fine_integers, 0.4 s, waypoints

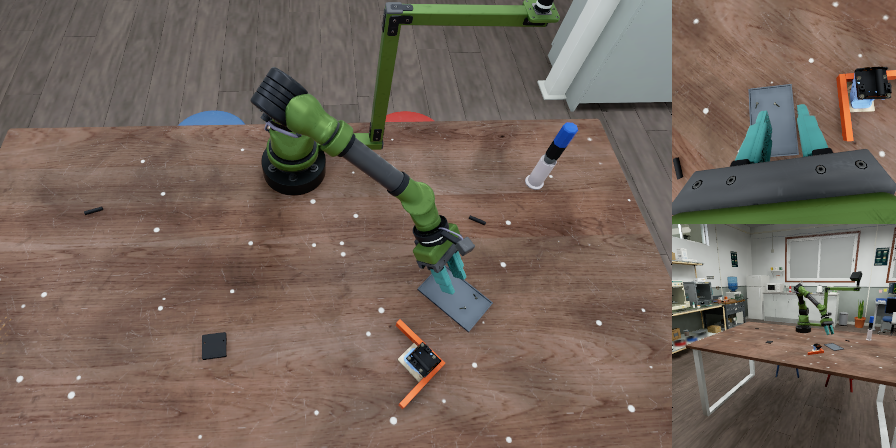R 390 339 121, 42 42 -80, 73 -68 3, 34. Camera 773 56 1013, -51 4 -86, 4 100 2
39049,33864,12087,-25461,-11241,-8645,3436

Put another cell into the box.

25542,40331,11352,-25160,-13180,-6717,3436
